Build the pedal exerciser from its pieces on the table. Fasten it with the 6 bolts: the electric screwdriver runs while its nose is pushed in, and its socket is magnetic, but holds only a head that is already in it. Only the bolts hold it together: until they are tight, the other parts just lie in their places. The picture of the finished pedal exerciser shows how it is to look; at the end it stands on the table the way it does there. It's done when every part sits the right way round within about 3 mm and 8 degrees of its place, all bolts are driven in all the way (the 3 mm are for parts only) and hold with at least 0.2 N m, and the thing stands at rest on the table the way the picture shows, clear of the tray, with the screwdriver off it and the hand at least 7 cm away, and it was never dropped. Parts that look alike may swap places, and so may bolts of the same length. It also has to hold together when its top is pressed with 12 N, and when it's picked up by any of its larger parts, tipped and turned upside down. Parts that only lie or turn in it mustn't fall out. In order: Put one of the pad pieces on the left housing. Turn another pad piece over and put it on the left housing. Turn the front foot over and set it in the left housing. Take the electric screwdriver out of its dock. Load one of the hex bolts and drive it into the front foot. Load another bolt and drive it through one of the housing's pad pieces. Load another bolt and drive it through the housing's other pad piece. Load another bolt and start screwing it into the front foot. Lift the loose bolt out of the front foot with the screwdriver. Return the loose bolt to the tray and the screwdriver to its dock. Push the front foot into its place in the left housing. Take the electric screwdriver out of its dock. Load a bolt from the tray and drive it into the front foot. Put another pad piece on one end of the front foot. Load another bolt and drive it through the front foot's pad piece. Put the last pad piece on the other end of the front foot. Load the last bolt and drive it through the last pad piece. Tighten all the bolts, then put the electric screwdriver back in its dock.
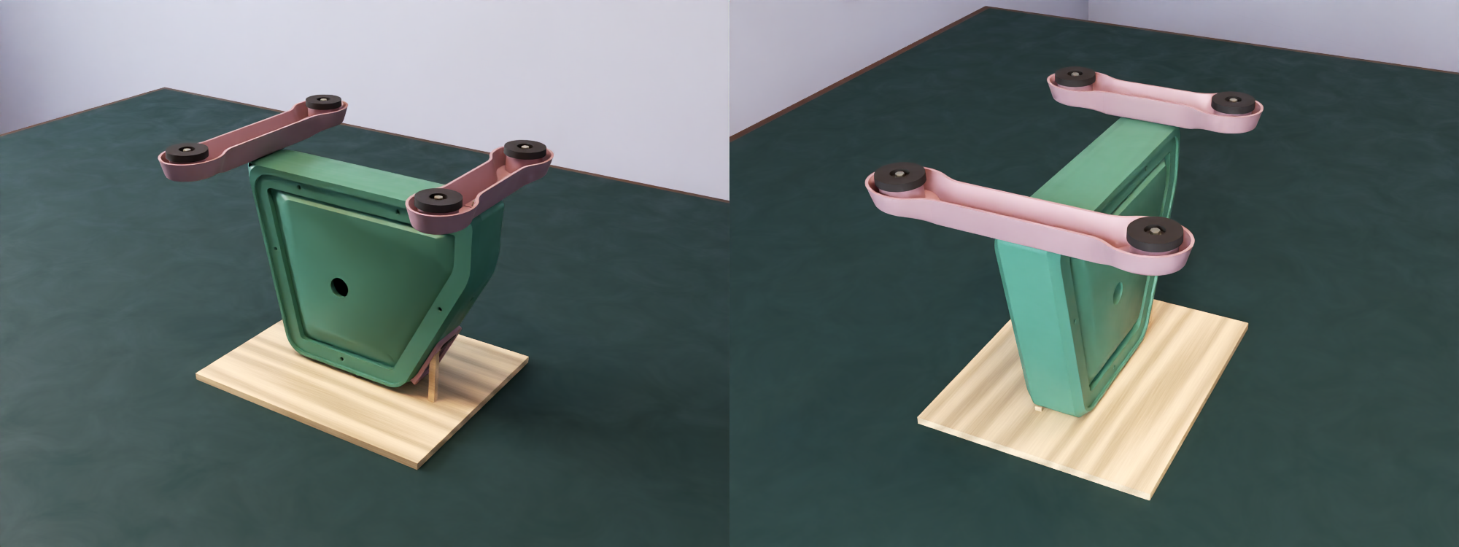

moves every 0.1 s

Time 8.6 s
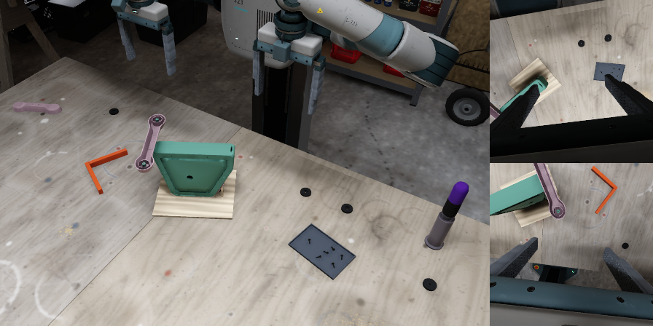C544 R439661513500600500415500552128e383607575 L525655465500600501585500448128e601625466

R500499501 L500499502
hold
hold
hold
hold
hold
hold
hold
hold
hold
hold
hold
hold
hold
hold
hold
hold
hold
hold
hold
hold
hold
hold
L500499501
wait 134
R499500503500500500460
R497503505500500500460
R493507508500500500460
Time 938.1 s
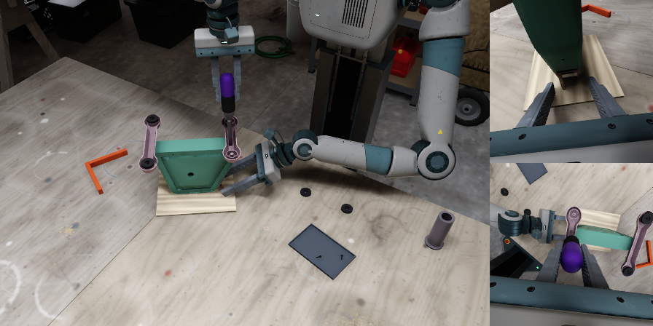C544 R492661475503600496400502490033e431603539 L486738476415553494493500600066e626704470

hold
hold
hold
hold
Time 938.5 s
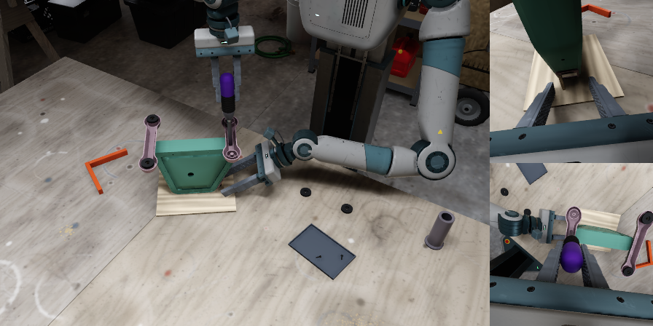C544 R492661475503600496400502490033e431603539 L486738476415553494493500600066e626704470

hold
hold
hold
hold
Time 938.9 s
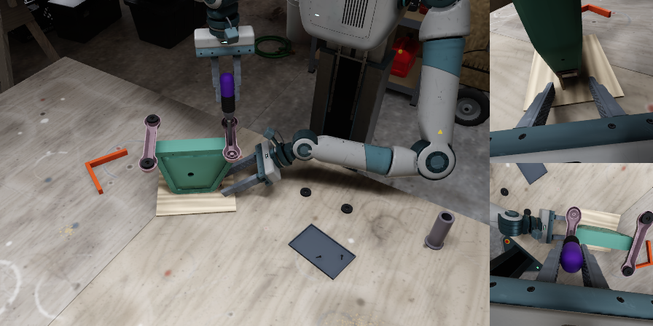C544 R492661475503600496400502490033e431603539 L486738476415553494493500600066e626704470

R489506499502501499500
R488507499502501498500
hold
R487507499
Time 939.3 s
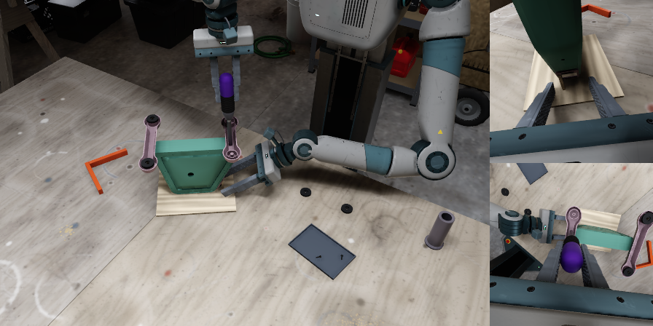C544 R491661475504600496401503490033e431603539 L486738476415553494493500600066e626704470

hold
hold
hold
hold
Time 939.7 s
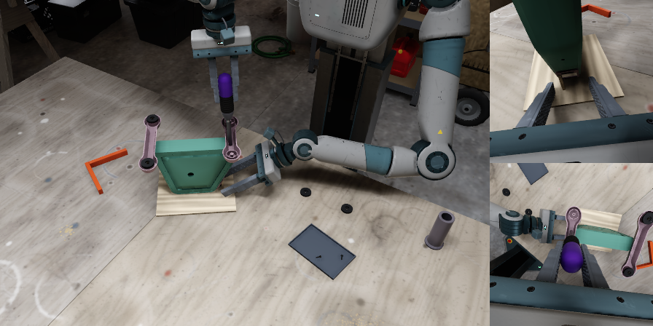C544 R491661475505600497401505490033e431604540 L486738476415553494493500600066e626704470

hold
hold
hold
hold
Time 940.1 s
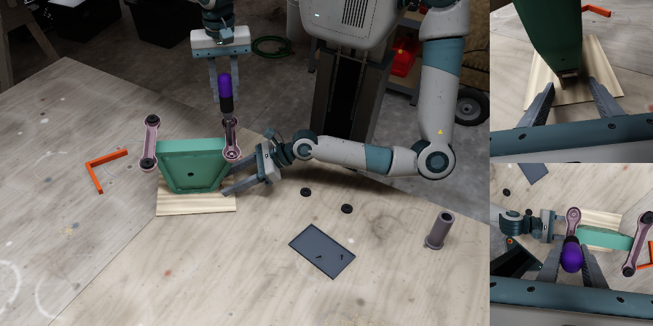C544 R491661475505600496401505490033e430604540 L486738476415553494493500600066e626704470

R490507500501501501500
hold
hold
hold
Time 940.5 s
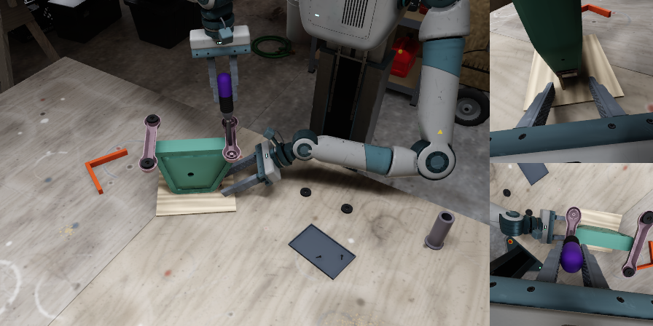C544 R490661475506600496401505491033e430604541 L486738476415553494493500600066e626704470

hold
hold
hold
R491507499501501500500
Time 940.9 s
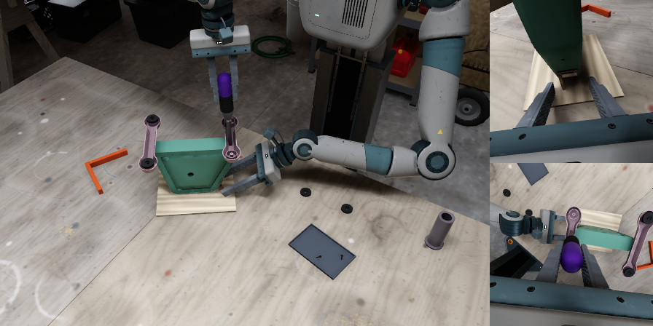C544 R490661475506600496401505491033e430604541 L486738476415553494493500600066e626704470

R490507499502501498500
hold
R490507500
R491507501
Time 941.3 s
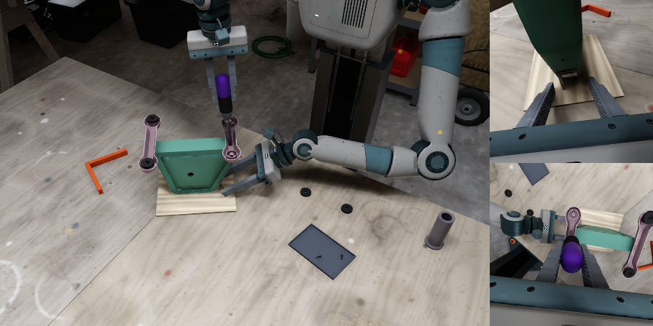C544 R490661475508600497401508491033e430605541 L486738476415553494493500600066e626704470

hold
hold
hold
hold
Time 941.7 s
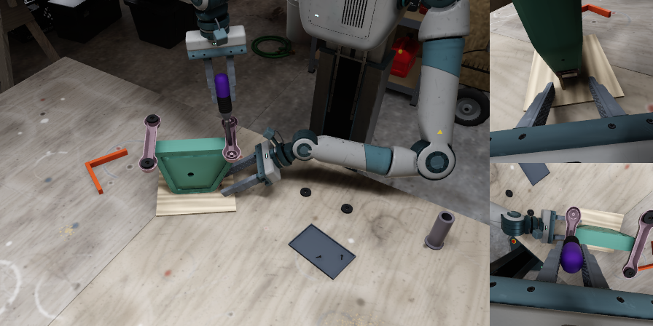C544 R489661475509600497401508491033e429605542 L486738476415553494493500600066e626704470

hold
hold
hold
hold
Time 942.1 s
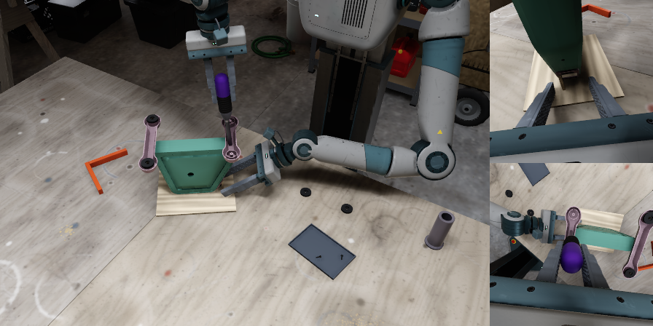C544 R489661475509600497401508491033e429605542 L486738476415553494493500600066e626704470

hold
hold
hold
hold
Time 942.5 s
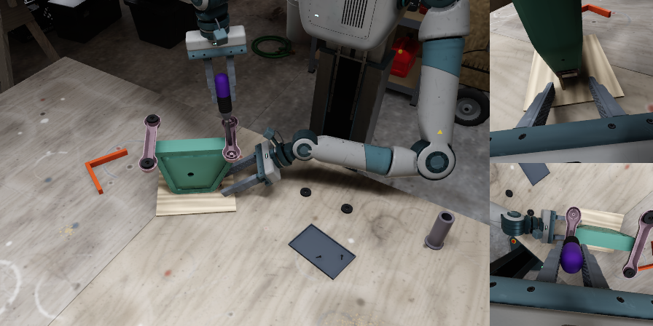C544 R489661475509600497401508491033e429605542 L486738476415553494493500600066e626704470

hold
R493506501500500500500
R492506501500500499500
R491506501
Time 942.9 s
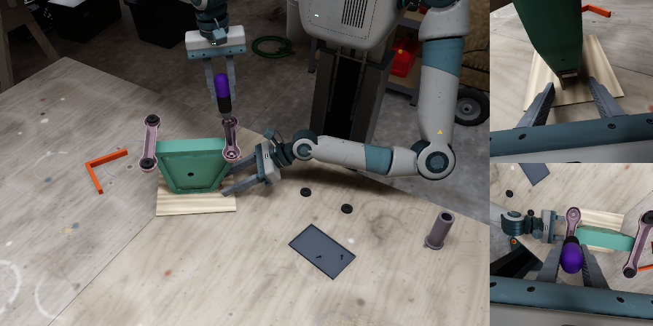C544 R489661475509600497401509491033e429605542 L486738476415553494493500600066e626704470

R490506500501500499500
hold
hold
hold
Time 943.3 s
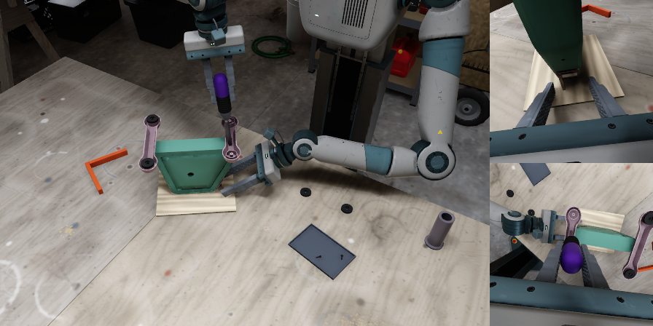C544 R489661475510599497401509491033e429606542 L486738476415553494493500600066e626704470

hold
hold
hold
hold
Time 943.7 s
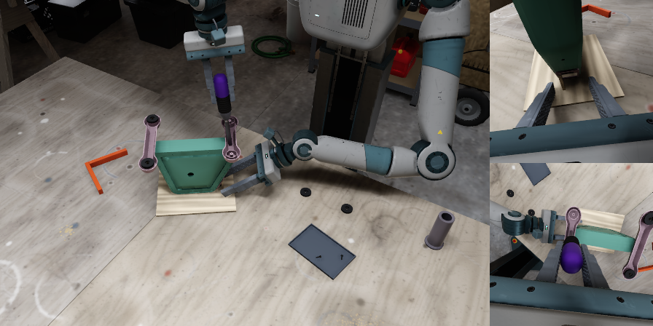C544 R489661475510599497401510491033e429606542 L486738476415553494493500600066e626704470

hold
hold
hold
hold
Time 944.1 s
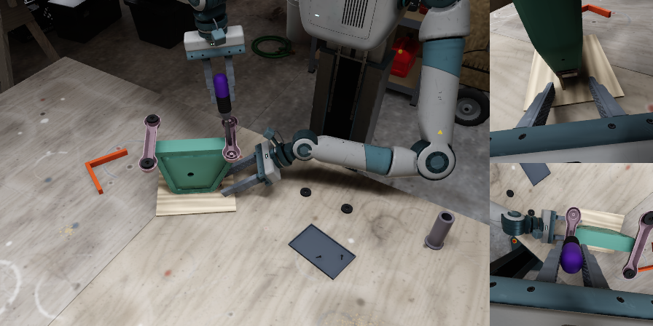C544 R489661475510599497401509491033e429606542 L486738476415553494493500600066e626704470

hold
hold
hold
R491506501
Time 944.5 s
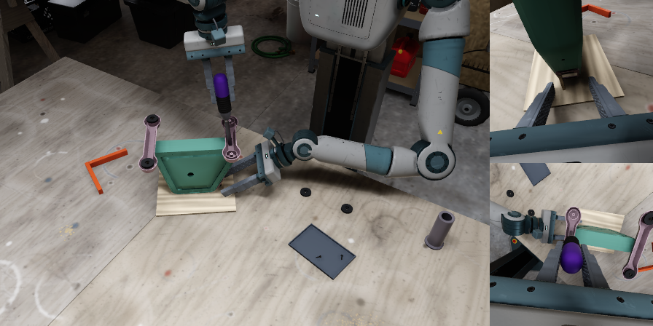C544 R489661475510599497401509491033e429606542 L486738476415553494493500600066e626704470

R490506501501501499500
R489506501501501498500
R488506501
hold
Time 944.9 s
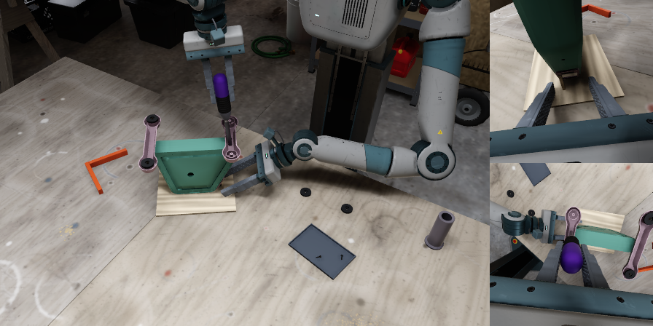C544 R489661475510599497401510491033e429606543 L486738476415553494493500600066e626704470

R488506501
hold
hold
hold
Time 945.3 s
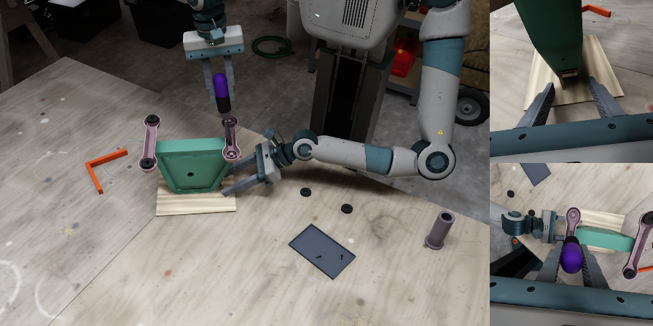C544 R489661475510599496401510491033e429606543 L486738476415553494493500600066e626704470

hold
hold
hold
hold
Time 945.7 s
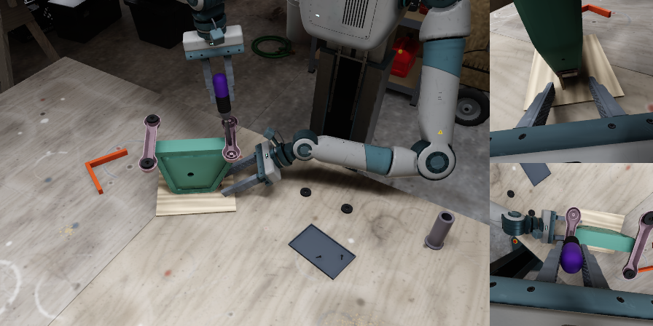C544 R489661475510599497401510491033e429606543 L486738476415553494493500600066e626704470

hold
hold
hold
hold
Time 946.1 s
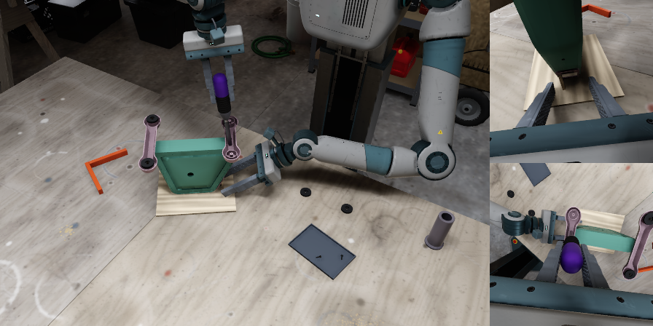C544 R489661475510599496401510491033e429606543 L486738476415553494493500600066e626704470

hold
R488507501
R487507501501501498500
R486507501
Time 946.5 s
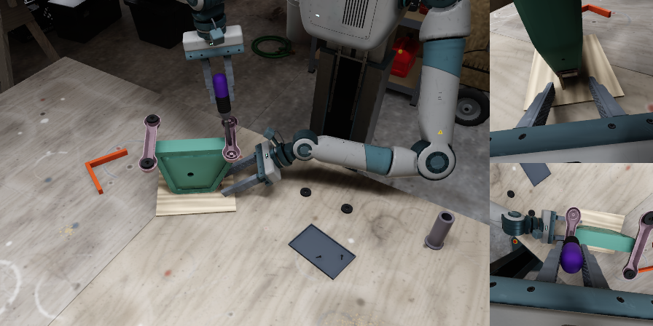C544 R489661475511599496401510491033e428606543 L486738476415553494493500600066e626704470

hold
R485506501
hold
hold
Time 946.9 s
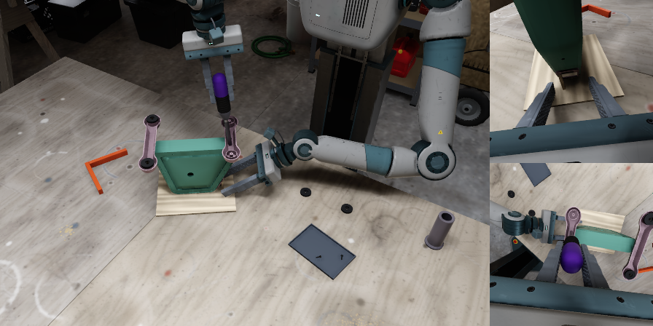C544 R488661475511599496401511490033e428606544 L486738476415553494493500600066e626705470

hold
hold
R486507500502501498500
hold
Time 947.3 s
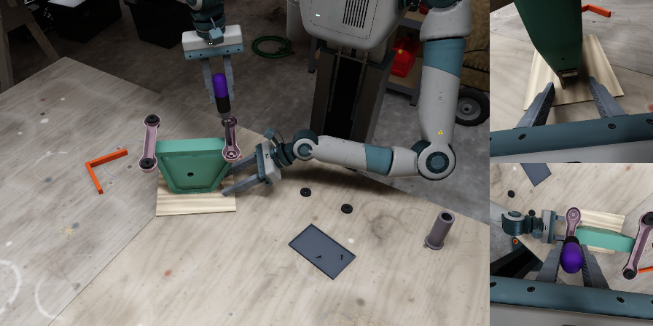C544 R488661475511599496401511490033e428606544 L486738476415553494493500600066e626705470

hold
hold
hold
hold
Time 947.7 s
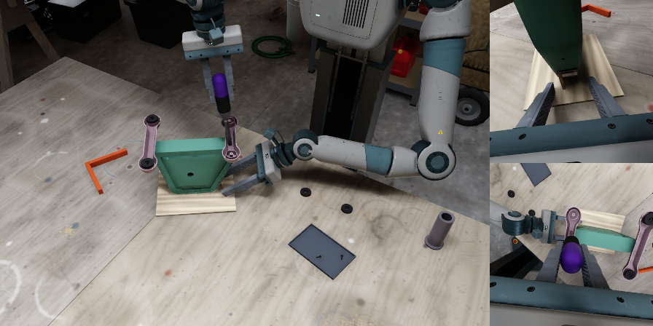C544 R488661475511599496401511490033e428606544 L486738476415553494493500600066e626705470

hold
hold
hold
hold
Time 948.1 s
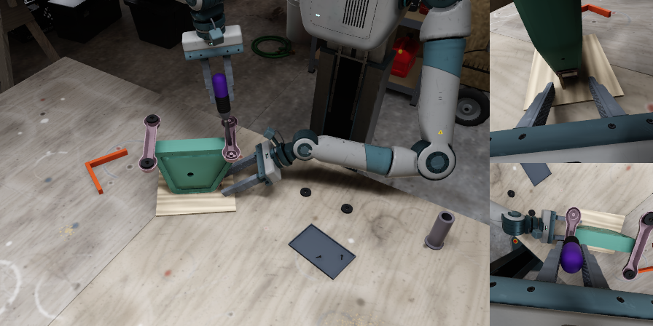C544 R488661475511599496401511490033e428606544 L486738476415553494493500600066e626705470

R485507501
R485508500502501497500
R484509499
R483509499
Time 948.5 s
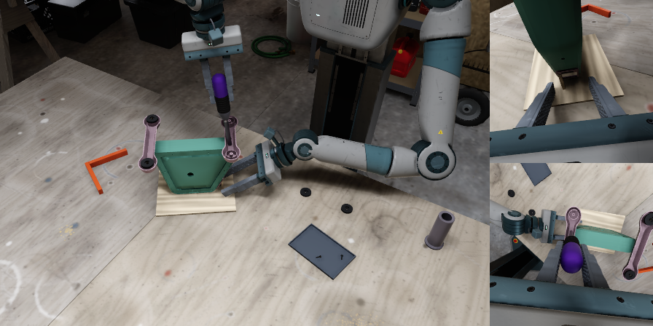C544 R488661475511599497401511490033e428607544 L486738477415553494493500600066e626705470

hold
hold
hold
hold
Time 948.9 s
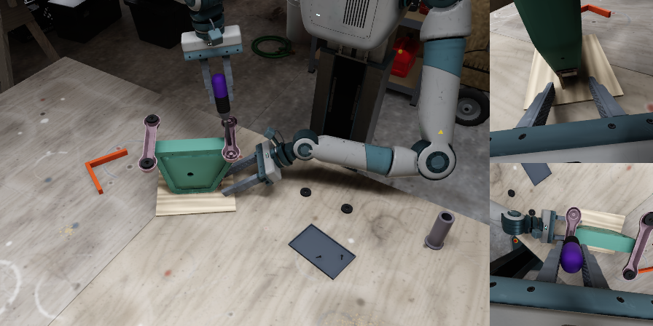C544 R488661475511599497401511490033e428607544 L486738477415553494493500600066e626705470

hold
hold
hold
hold
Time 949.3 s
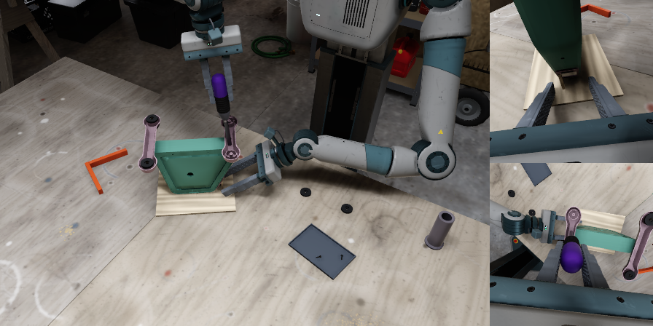C544 R488661475512599496401511490033e428607544 L486738477415553494493500600066e626705470

hold
hold
hold
hold
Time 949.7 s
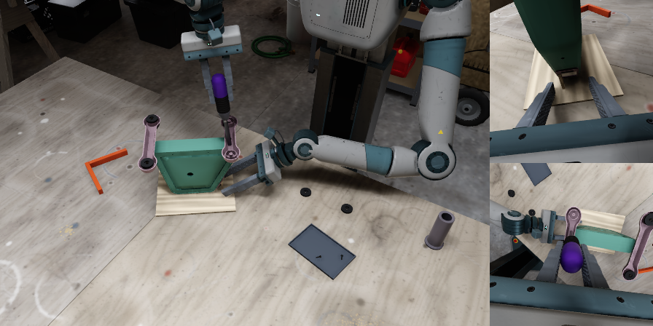C544 R488661475511599497401511490033e428607544 L486738477415553494493500600066e626705470

hold
hold
hold
hold
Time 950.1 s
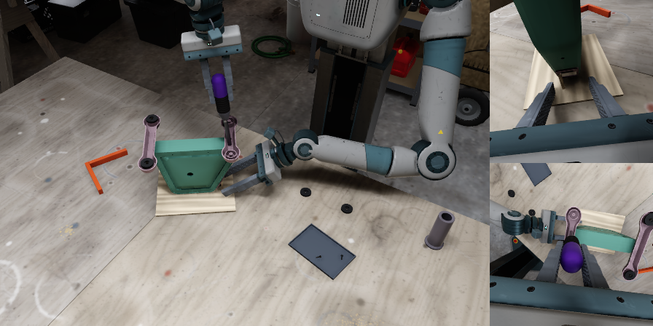C544 R488661475511599496401511490033e428607544 L486738477415553494493500600066e626705470

hold
hold
hold
hold
